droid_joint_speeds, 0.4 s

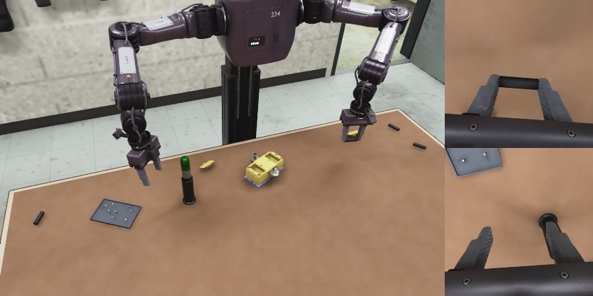R joints 104 76 -114 77 -75 12 42, 471 -518 921, 9 11 -99, -77 64 1, 66. L joints 88 54 -105 104 -74 -5 -54, 449 251 863, 0 0 -100, -24 -97 0, 48. Torso joints 738. Base. Camera 1326 -549 1736, -72 23 -65, 31 95 -1

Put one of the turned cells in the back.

[-0.05, 0.00, 0.04, 0.00, 0.01, -0.01, 0.00, 0.40, 0.07, -0.59, -0.13, 0.05, 0.07, 0.02, 0.00, 0.64, 0.008, 0.000, 0.000, 0.000]
